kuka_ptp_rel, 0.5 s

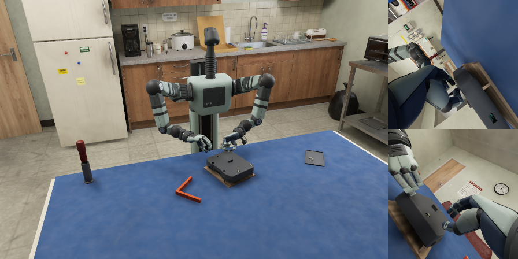R joints 127 36 -6 118 -65 15 -85, 522 -170 864, 53 45 -72, 55 46 69, 18, tips 13 24 105, 20 55 105, 5 54 106, -8 34 56. L joints 116 6 17 113 -51 30 -153, 511 -47 827, 88 -32 -35, 34 94 0, 4, tips 14 -27 90, 15 -52 91, 5 -36 62, -9 -34 55. Torso joints 599. Base. Camera 1746 -552 1615, -87 22 -44, 26 96 -3

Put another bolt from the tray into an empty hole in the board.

R: GRIP(18.2)
L: PTP_REL {A1 14.19, A2 -1.44, A3 1.40, A4 1.38, A5 12.83, A6 -9.74, A7 23.01}
L: GRIP(6.9)
L: SET_thumb({thumb_x 0.3, thumb_y 2.5, thumb_z 0.0})
L: SET_index({index_x 0.2, index_y -2.2, index_z 0.1})
